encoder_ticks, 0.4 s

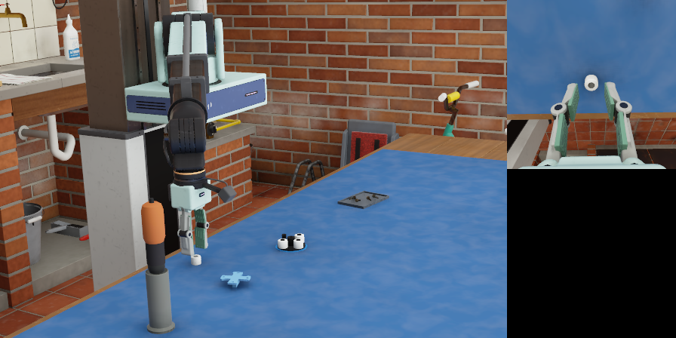R joints 53 78 108 96 0 -78 125, 438 -521 802, 0 0 -100, 3 -100 0, 36. Torso joints 677. Base. Camera 1461 -1806 1379, -54 80 -25, 83 55 -4
2655,2937,108,96,2050,1158,3468,36,677,0,0,2048

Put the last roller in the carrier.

2656,2915,110,97,2050,1180,3467,36,677,0,0,2048
